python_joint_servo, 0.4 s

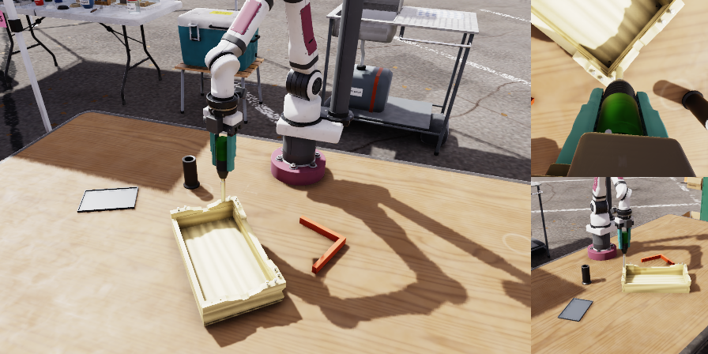R joints 22 11 120 -18 57 -20, 294 -125 176, 0 -4 -100, -25 -97 3, 33. Camera 1044 201 688, -79 -23 -56, -29 96 2
arm.servo_j([0.378, 0.188, 2.089, -0.312, 1.003, -0.355])
arm.gripper.move(0.033)

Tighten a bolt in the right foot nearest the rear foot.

arm.servo_j([0.257, 0.190, 2.103, -0.449, 0.999, -0.143])
arm.gripper.move(0.000)
